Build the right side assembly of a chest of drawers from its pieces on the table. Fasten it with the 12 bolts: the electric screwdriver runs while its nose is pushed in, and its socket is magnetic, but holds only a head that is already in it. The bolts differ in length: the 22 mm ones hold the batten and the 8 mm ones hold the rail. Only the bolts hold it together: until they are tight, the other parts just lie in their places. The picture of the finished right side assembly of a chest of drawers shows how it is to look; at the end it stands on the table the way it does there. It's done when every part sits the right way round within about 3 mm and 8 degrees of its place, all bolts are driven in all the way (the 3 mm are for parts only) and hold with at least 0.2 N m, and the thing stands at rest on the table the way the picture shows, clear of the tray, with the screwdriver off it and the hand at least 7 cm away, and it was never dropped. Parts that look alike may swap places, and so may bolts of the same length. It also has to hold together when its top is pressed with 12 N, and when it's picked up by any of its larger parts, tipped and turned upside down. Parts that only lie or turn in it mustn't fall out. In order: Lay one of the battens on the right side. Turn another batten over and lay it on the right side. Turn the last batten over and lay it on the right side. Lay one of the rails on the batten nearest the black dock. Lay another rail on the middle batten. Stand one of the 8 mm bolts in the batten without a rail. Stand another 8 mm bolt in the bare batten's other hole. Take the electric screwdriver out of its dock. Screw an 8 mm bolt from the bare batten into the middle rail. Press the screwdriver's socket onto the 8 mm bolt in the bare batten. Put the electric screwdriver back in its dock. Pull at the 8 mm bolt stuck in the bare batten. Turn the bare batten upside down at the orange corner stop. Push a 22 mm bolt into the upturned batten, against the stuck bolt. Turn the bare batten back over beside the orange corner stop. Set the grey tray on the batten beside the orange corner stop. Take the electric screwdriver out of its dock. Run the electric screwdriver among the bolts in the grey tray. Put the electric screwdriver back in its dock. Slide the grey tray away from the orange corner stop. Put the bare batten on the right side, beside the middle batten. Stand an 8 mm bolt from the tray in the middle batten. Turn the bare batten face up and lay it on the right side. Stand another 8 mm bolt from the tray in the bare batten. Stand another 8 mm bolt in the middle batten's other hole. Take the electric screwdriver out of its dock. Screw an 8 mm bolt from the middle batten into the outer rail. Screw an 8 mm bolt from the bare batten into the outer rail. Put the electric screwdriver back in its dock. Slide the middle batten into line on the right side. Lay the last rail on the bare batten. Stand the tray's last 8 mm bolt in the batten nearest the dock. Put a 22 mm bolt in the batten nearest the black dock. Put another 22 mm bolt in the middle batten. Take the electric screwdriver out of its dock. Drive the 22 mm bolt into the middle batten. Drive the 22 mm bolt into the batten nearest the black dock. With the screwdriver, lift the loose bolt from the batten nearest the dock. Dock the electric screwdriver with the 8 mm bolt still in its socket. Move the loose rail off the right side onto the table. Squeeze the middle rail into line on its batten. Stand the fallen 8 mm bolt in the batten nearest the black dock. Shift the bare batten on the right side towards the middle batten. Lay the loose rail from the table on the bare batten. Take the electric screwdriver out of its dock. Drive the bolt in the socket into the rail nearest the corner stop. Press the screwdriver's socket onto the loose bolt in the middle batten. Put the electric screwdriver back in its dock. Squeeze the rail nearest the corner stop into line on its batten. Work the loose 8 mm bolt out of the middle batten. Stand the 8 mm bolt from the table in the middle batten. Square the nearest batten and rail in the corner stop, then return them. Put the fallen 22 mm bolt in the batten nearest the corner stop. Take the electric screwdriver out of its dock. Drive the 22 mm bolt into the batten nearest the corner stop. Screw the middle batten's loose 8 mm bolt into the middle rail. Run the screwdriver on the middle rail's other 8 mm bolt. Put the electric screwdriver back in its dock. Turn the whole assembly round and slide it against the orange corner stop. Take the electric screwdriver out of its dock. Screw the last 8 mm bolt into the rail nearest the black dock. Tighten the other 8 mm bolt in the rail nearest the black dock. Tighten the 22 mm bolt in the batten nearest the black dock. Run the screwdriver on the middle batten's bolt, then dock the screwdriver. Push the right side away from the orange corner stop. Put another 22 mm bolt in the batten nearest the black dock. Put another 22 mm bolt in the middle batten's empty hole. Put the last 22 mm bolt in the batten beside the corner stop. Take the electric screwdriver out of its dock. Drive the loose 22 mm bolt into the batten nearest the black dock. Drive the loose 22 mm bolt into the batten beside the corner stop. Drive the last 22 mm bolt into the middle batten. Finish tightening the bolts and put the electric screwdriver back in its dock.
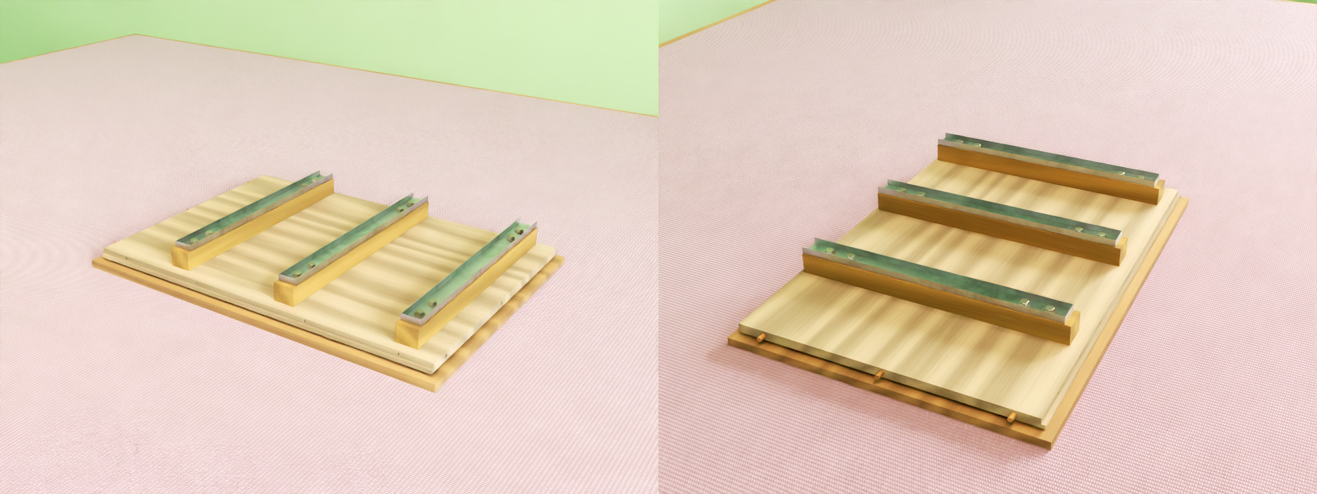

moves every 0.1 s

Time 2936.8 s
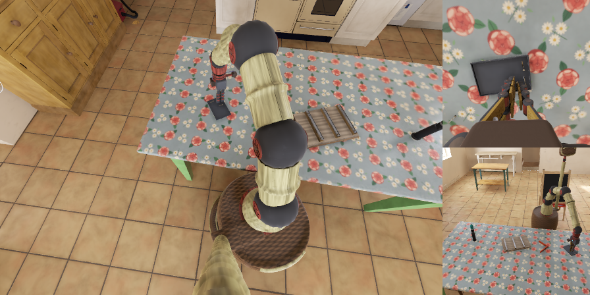C567 R497705419500600501468499595006e520568341

R503471497500501500500
R509473494500505500500
R517478490499508500500
R528485484499512500500
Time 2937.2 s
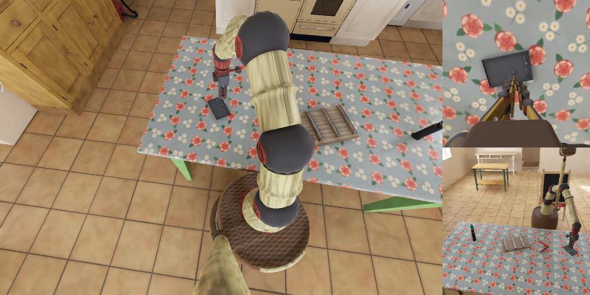C566 R502695417500600501476499597006e523561336

R536490480500517500500
R543496476500520500500
R546498474500521500500
R547500472499522500500
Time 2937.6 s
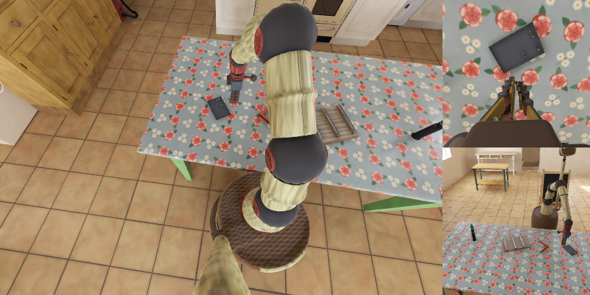C566 R520694407499600502505498600006e531554330

R547500472499522499500
R548501472499522499500
R547501474500522499500
R547500474500523499500
